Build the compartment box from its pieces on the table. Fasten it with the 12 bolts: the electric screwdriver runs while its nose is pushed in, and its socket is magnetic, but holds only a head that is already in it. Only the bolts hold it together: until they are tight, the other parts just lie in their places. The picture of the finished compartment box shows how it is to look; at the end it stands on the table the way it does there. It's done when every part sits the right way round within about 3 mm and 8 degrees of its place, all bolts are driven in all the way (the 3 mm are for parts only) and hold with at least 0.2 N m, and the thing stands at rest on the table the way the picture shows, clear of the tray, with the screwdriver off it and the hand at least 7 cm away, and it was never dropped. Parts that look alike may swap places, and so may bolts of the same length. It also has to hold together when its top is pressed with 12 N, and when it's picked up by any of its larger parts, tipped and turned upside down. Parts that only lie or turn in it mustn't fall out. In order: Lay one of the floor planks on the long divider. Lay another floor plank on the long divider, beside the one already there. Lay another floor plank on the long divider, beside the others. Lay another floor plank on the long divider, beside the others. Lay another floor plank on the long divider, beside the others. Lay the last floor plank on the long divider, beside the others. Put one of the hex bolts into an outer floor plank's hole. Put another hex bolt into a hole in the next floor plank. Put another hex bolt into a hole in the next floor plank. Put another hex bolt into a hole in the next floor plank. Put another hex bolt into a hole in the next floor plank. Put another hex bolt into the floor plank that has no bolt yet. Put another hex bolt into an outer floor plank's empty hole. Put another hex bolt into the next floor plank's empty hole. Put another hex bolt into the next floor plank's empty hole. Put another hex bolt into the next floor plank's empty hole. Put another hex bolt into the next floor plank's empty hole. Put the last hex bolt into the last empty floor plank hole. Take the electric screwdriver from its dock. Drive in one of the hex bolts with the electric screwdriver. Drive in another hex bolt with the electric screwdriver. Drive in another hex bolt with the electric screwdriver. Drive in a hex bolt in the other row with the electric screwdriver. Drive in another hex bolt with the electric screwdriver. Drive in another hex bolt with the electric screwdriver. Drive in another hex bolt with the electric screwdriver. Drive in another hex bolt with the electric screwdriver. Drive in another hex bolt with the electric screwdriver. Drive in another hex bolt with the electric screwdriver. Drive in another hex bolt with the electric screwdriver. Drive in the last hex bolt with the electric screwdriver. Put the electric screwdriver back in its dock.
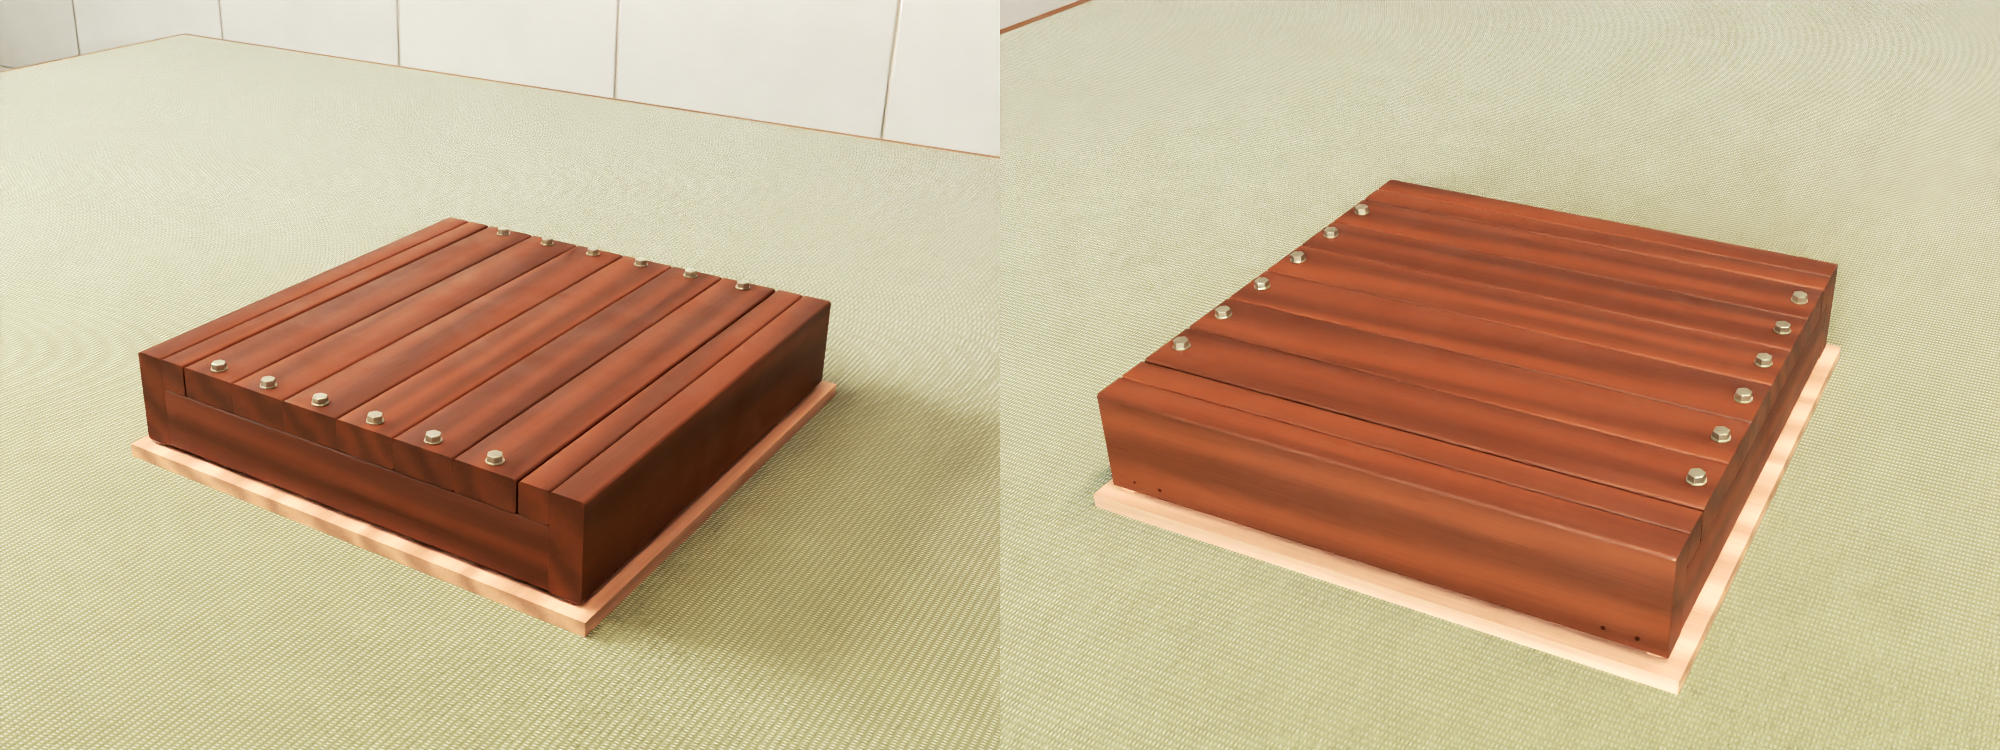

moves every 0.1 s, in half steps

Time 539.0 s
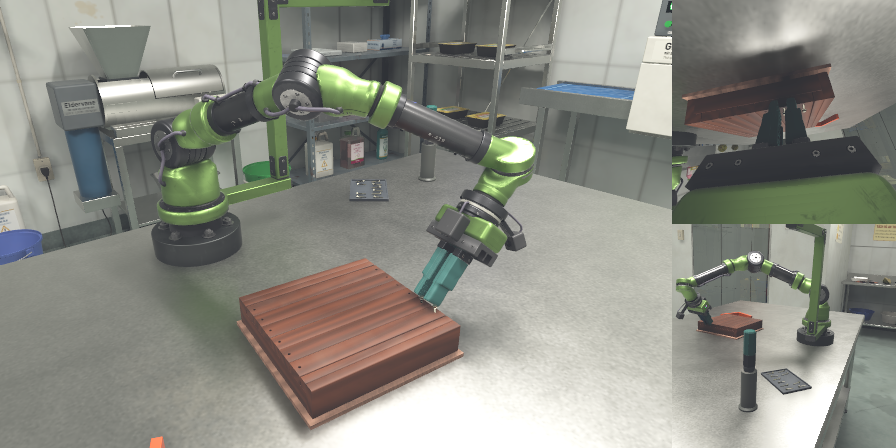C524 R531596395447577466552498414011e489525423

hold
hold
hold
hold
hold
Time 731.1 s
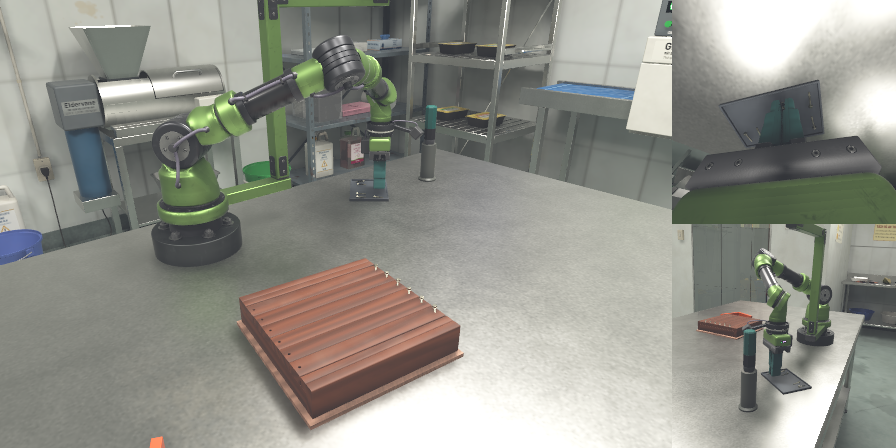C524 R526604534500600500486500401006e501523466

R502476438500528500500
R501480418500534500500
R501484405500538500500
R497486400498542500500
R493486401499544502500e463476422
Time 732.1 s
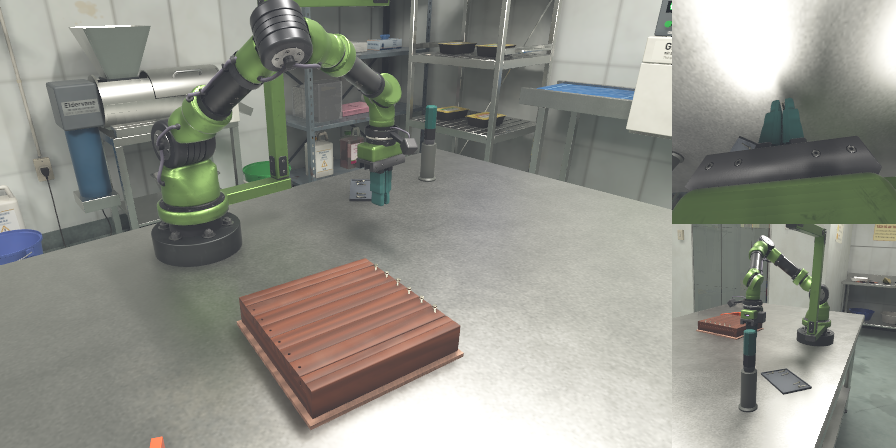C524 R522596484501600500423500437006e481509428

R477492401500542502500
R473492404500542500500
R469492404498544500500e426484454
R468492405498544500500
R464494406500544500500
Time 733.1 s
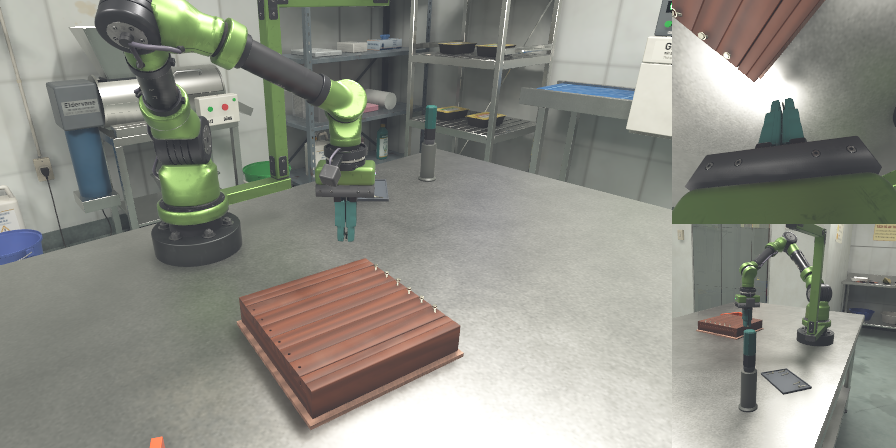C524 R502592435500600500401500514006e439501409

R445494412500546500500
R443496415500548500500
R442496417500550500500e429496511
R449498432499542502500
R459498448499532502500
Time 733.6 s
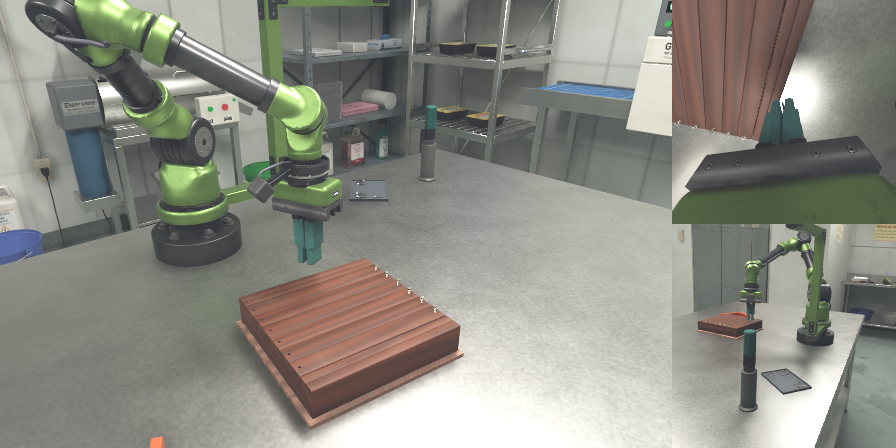C524 R488591414500600500415500552006e419499411

R466498459500526500500
R467500463500526500500e494464545
R463500457500530502500e528428586
R457498448498534500500e540430591
R462498453498530499500e527458562
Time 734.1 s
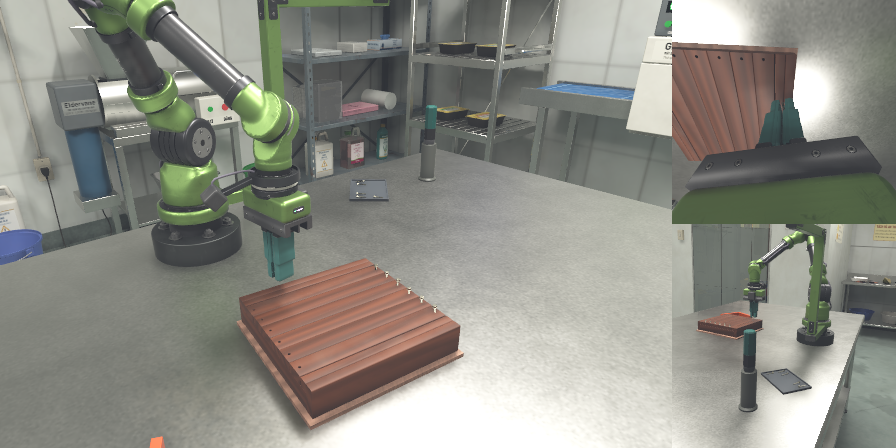C524 R477591403500600500432500574006e419488426

R472500468500522500500e518480533
R483500481500514500500
hold
hold
hold
hold
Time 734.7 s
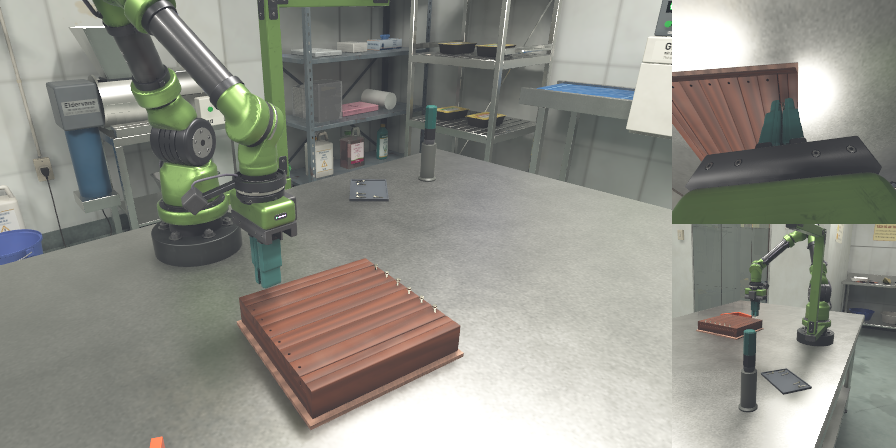C524 R475591399500600500439500579006e421486430

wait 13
R500502500
R500506500e508500498
R500512500
R500516500e513502495
R502520500
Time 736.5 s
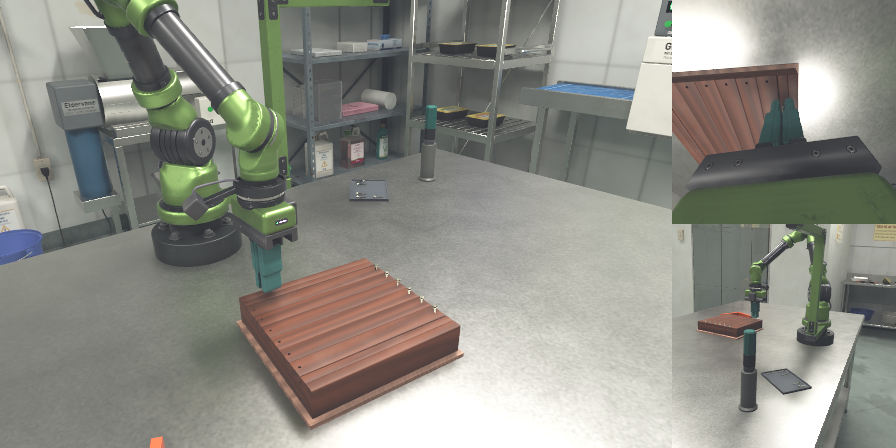C524 R475593399500600500439500579006e423486429

R501518498e515502492
R500514498
R500508500e513498501
R500506500500500500514
R500502500500500500505
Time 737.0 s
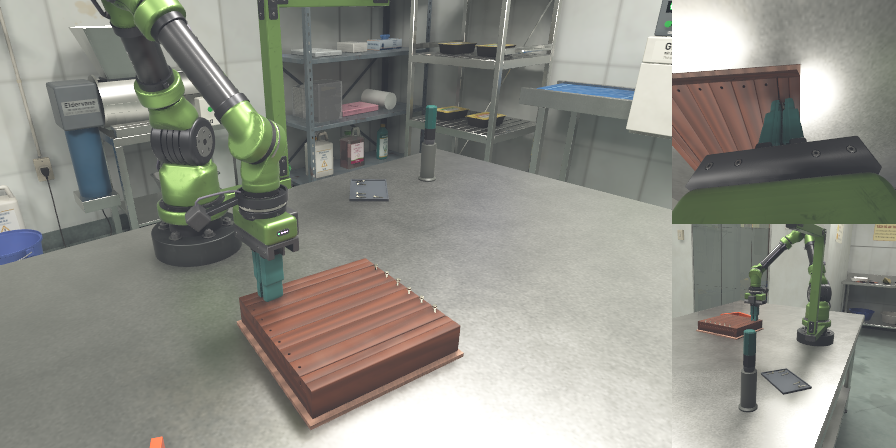C524 R475596399500600500439500579006e426486429

hold
hold
hold
hold
hold
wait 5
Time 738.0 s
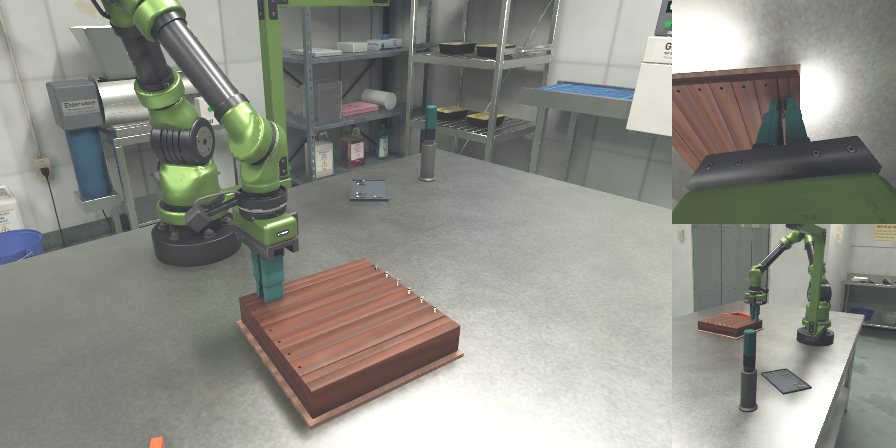C524 R475596399500600500439500579011e426486428

R500500500497500505500
R500498500491500512500
R498496500483500524500
R498494500474502537500
R500492500464502547500
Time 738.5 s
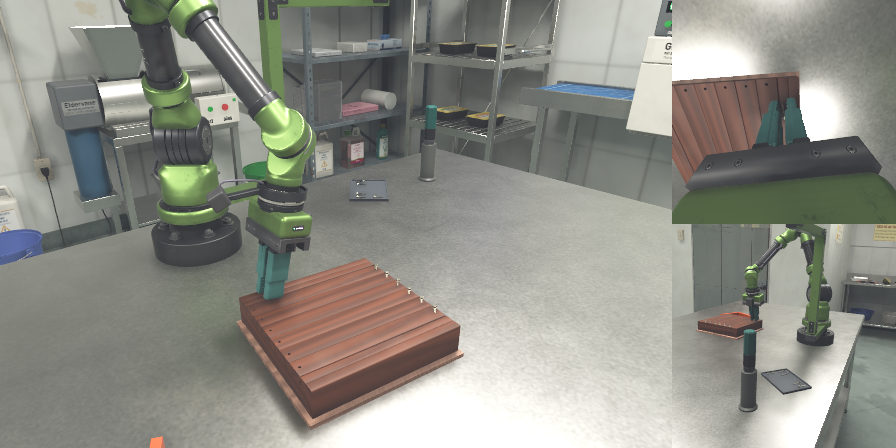C524 R474595399479596485439499580011e434485431

R502490500459502555500
R502492501456502558500
R502492501456502558500
R505494503460500550500
R505496503468500540500
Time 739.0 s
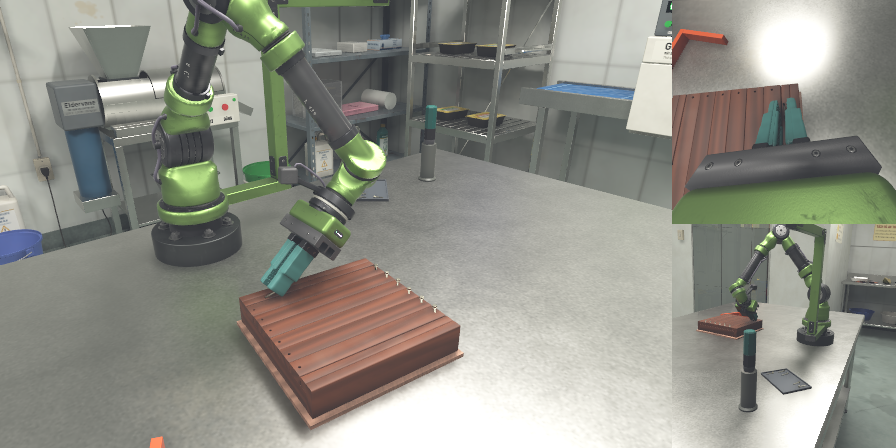C524 R475594399438564454441500581011e461494427

R502500501480502527500
R500502502491502514500
R500502502497500505489
hold
hold
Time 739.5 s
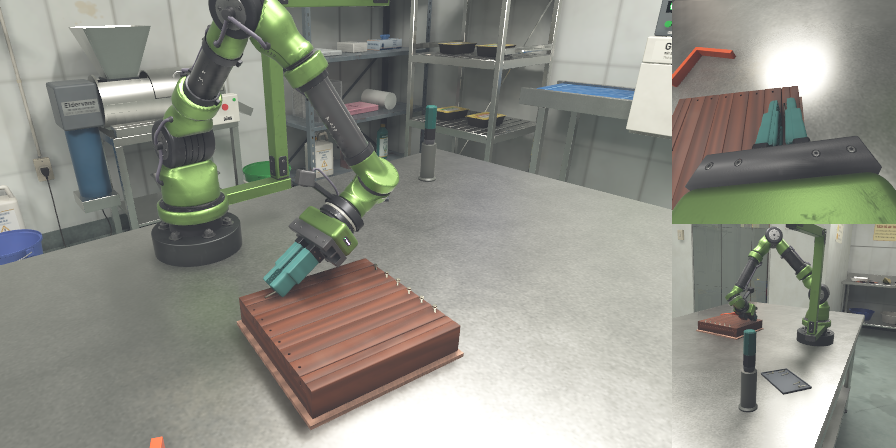C524 R476594400432554451441500581011e470499428

hold
hold
hold
hold
hold
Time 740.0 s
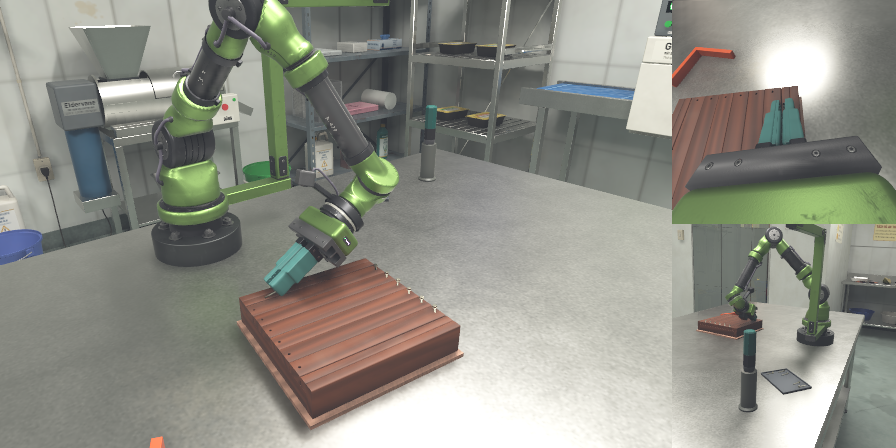C524 R476594400432554451441500581006e470499428

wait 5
R500498500
R500492500
R499484494505500495500
R501478485509500488500
R506476472517502477500
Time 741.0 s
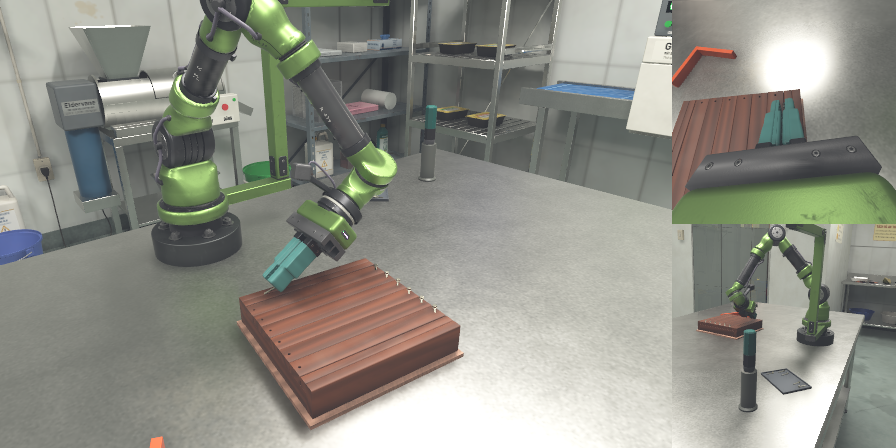C524 R476591398434559452441500581006e465496429

R509478461525504465500e423464495
R512484446534506453500
R514490435541506445500
R519492430542504441500
R521492429541504437500
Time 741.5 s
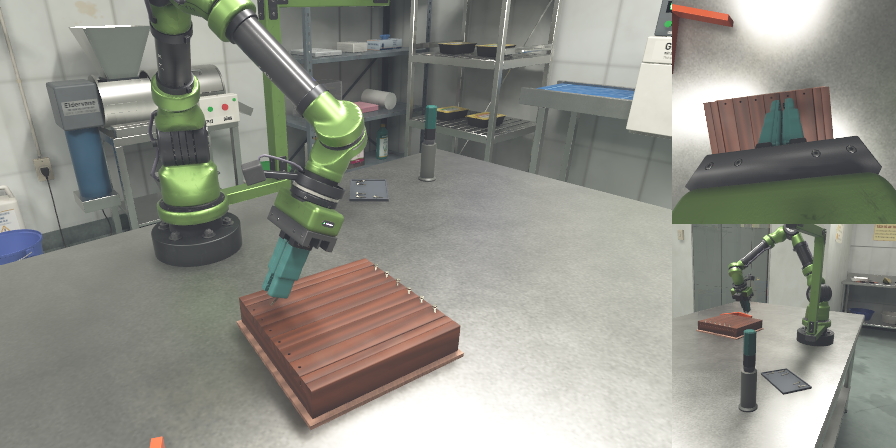C524 R479587384465591479445498583006e444489426

R521494429541506437500
R521496429543506437500e416544431
R521500431539504438500
R518504436536504442500
R515508449530504454500
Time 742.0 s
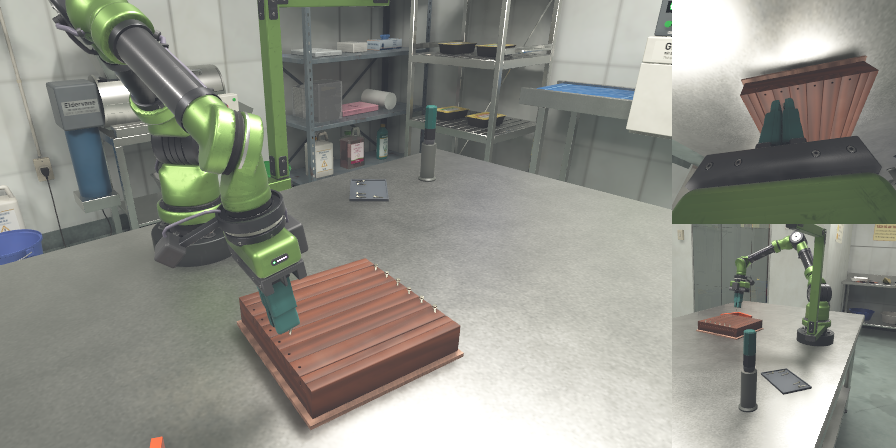C524 R484586366520597515447497585006e424501409

R511512460523504466500
R507512478513502478500
R504512491506500490500
R501508498501500498500
hold
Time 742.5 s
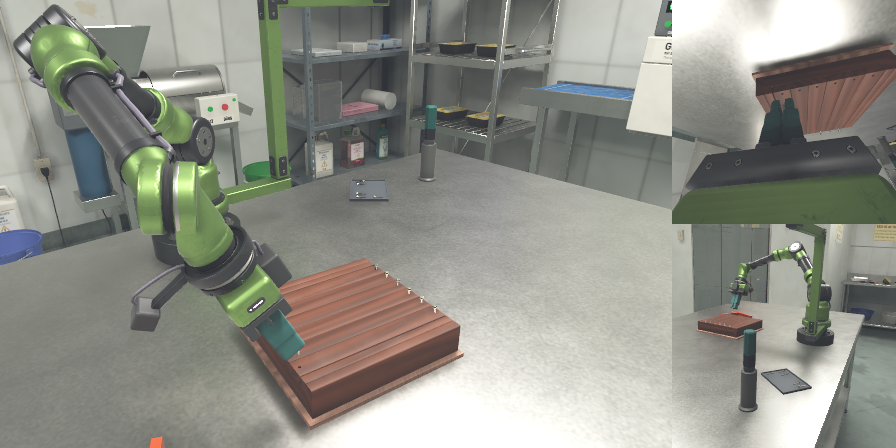C524 R486588360537589526448497585006e419511402

hold
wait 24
R500502500
R500506500
R500512500502500500500
R500518502
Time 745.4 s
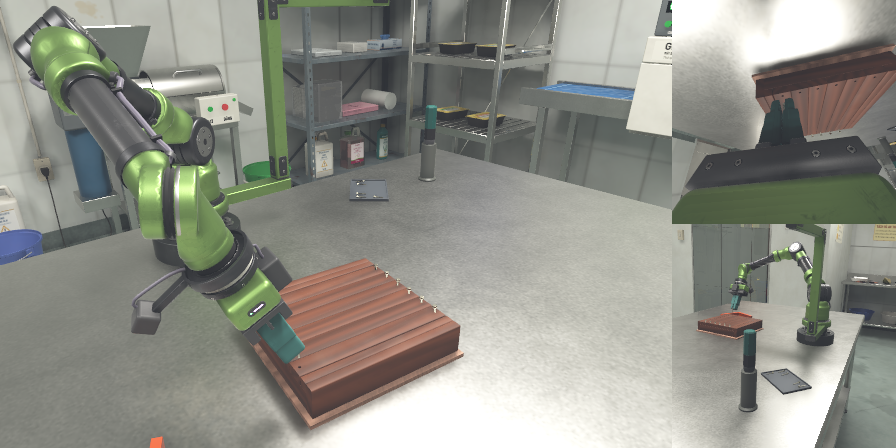C524 R486590360537589526448496585006e419511401

R502518501502500501500
R502514501
R500508500
R500506500
R500506498
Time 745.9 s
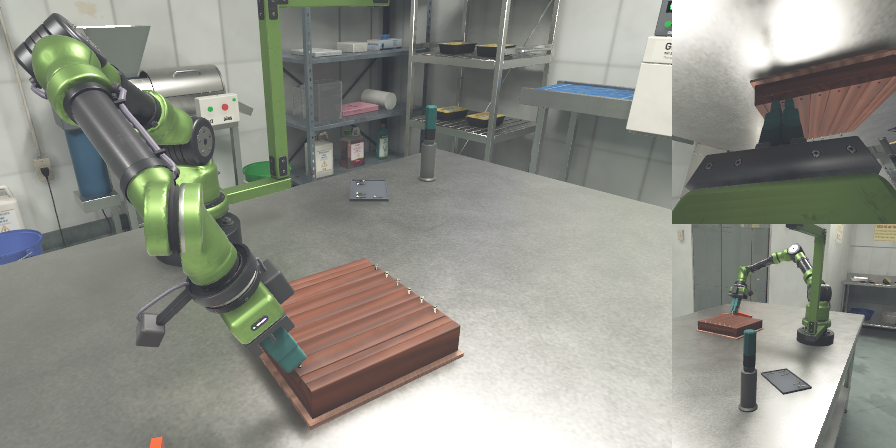C524 R486593360536589527448495585006e419513400

hold
R500506500
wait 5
R500504500
hold
R500500500
R500498500
hold
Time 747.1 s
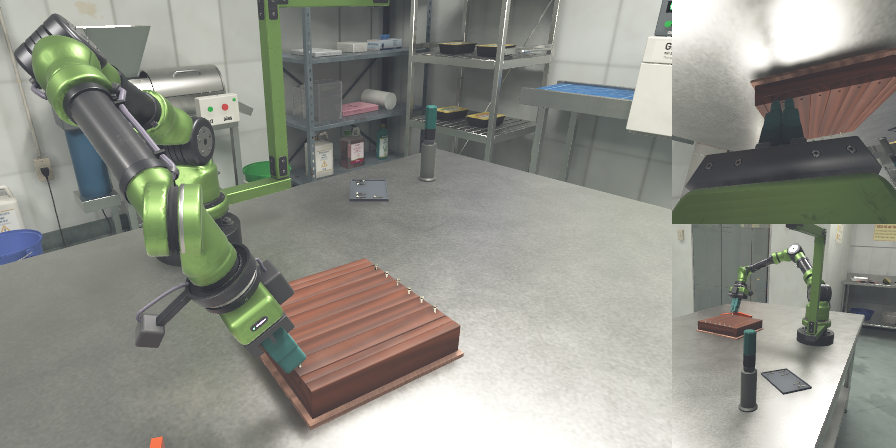C524 R486593360536589527448495585006e419513400

R500498498
R500500498
R500504500
hold
R500504500
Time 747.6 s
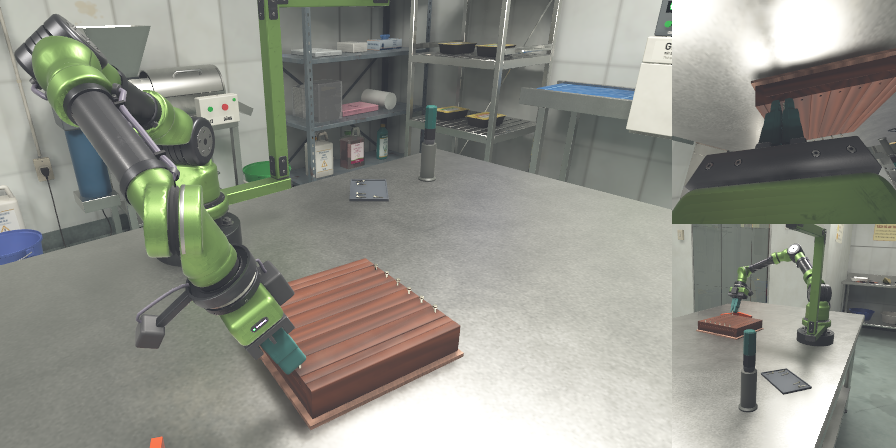C524 R486593360536589527448495585006e419513400

hold
hold
hold
hold
hold
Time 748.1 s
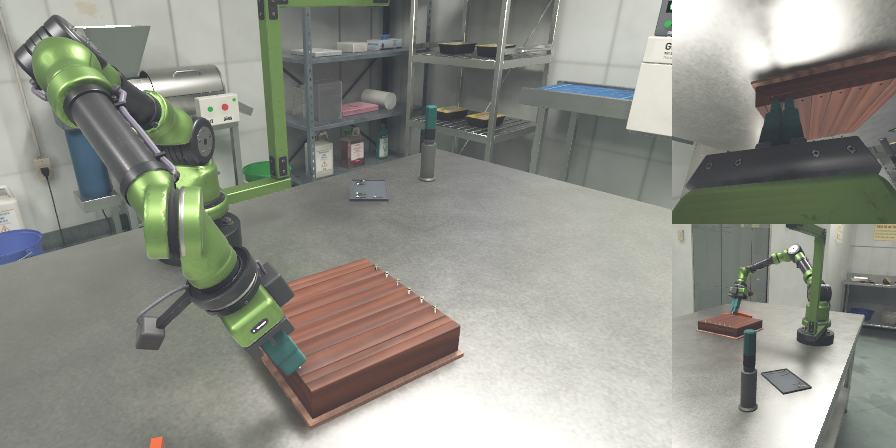C524 R486593360536589527448495585006e419513400

hold
R498502500
R498504500
R500506500
R500508500
R500508500
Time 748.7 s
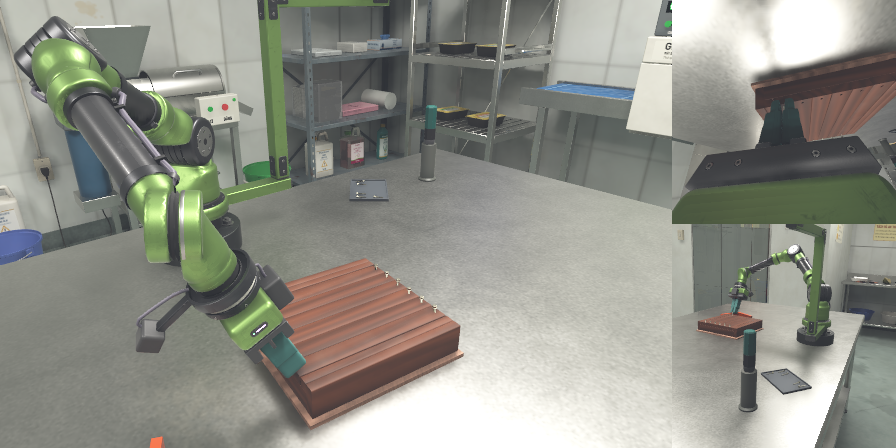C524 R486595360536589527448495585006e419514399

R500508500
R500506500
R500504500500500500514
R500502500500500500505
hold
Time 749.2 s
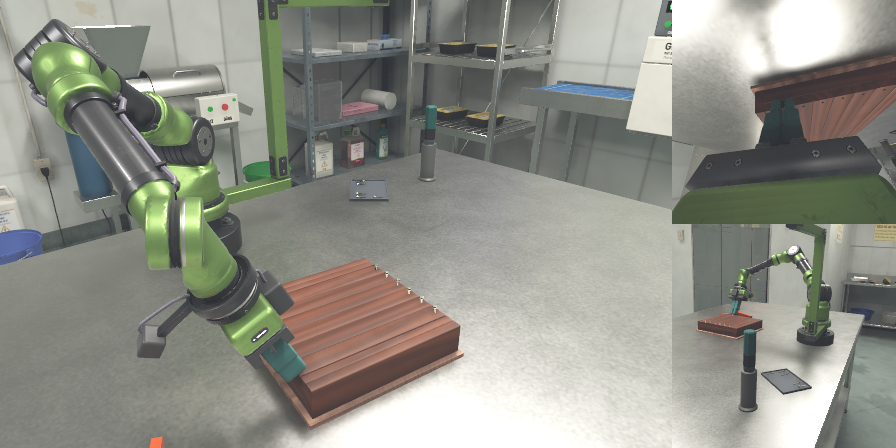C524 R486596360536589527448495585006e419514399

hold
hold
hold
hold
hold
